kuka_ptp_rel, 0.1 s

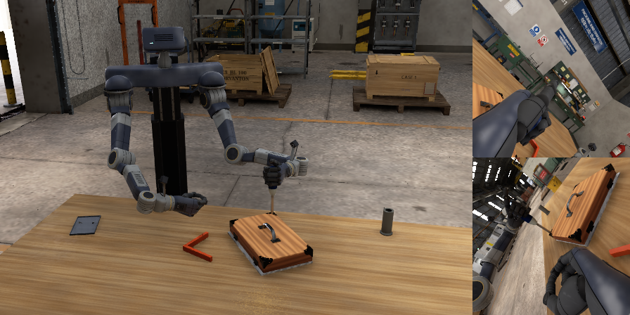R joints -3 54 -37 23 108 -83 -7, 502 106 116, -77 62 -10, 63 74 -26, 0, tips 18 40 106, 20 50 107, 6 45 62, -10 43 56, -22 42 51. L joints 25 47 35 45 72 -102 -6, 579 315 242, 0 -100 6, -99 -1 -13, 0, tips 64 -96 80, 22 -35 71, 5 -34 72, -11 -33 72, -29 -45 76. Torso joints 554. Base. Camera 2255 -41 946, -92 15 -35, 17 99 -1

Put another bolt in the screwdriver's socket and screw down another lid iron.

R: PTP_REL {A1 0.05, A2 -0.06, A3 -0.02, A4 0.14, A5 -0.02, A6 0.02, A7 0.05}
L: PTP_REL {A1 -0.57, A2 -0.45, A3 0.44, A4 1.17, A5 0.46, A6 0.61, A7 0.21}
